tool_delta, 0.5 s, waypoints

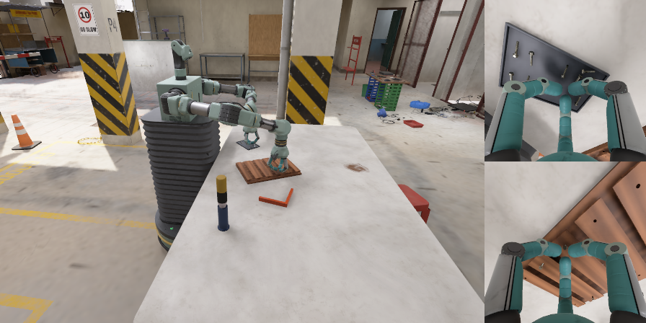R 192 670 1168, 0 100 0, -55 0 83, 12, tips 0 -15 133, 12 7 132, -12 7 132. L 49 686 1555, 0 100 0, 100 0 0, 11, tips 0 14 133, 12 -6 132, -12 -7 133. Base. Camera 702, 0 47 88, 100 0 0

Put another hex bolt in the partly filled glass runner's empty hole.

R501507480499499500501t500500500i501501500m500500500 L512504502500500500499t500500500i500500500m500499499 B500500500
